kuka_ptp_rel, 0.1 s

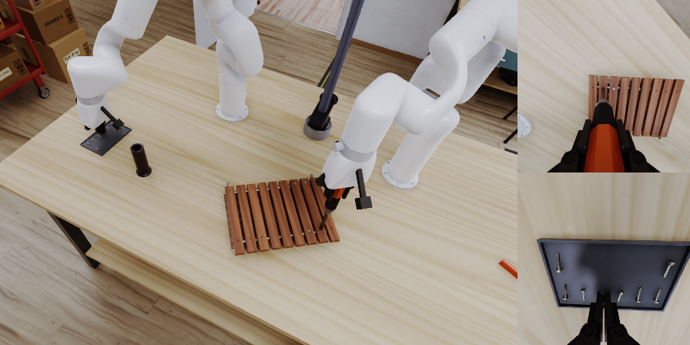R joints -25 20 -18 131 -4 26 -127, 393 -673 30, -4 -16 -99, 100 -3 -4, 2. L joints 26 -13 1 129 1 63 -115, 420 148 234, -1 -1 -100, 62 -78 0, 31. Camera 958 134 887, -59 -21 -78, -42 90 8

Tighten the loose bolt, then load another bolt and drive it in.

R: GRIP(0.0)
L: PTP_REL {A1 0.00, A2 0.02, A3 0.00, A4 0.06, A5 0.00, A6 -0.09, A7 0.00}
L: GRIP(0.0)
